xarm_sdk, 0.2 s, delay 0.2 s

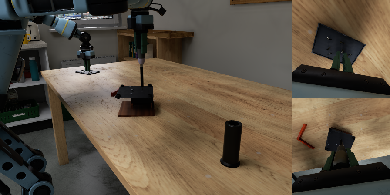R 487 -277 240, 0 0 -100, 0 -100 0, 35. L 505 534 28, 0 -1 -100, 55 -83 0, 10. Base. Camera 50 -1098 356, 46 83 -31, 87 -49 -2
right.set_servo_cartesian([486.7, -277.0, 239.9, -180.0, 0.1, 0.1])
right.set_gripper_position(267)
left.set_servo_cartesian([505.4, 534.1, 27.9, 179.7, 0.3, 33.4])
left.set_gripper_position(75)
base.move(0.0, 0.0, 0.0)

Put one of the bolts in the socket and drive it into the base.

right.set_servo_cartesian([486.7, -276.6, 240.4, -180.0, 0.1, 0.0])
right.set_gripper_position(0)
left.set_servo_cartesian([505.6, 533.9, 25.8, 179.6, 0.3, 33.3])
left.set_gripper_position(76)
